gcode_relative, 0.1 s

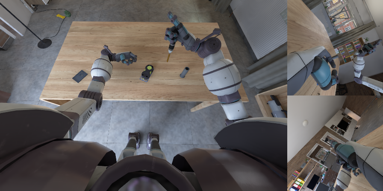R 556 -67 1160, -41 91 6, 91 41 2, 0, tips 85 117 98, 32 48 80, 7 44 72. L 615 111 899, -74 -67 10, -65 75 14, 0, tips 24 -44 133, 27 -73 135, 9 -54 92. Base. Camera 109 3 1503, 36 2 -93, 6 -100 0

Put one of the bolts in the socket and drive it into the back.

T1 G91 G1 X0.6 Y-3.2 Z0.3
T2 G91 G1 X0.0 Y0.0 Z0.0 A0.0 B0.0 C0.0 S0.4
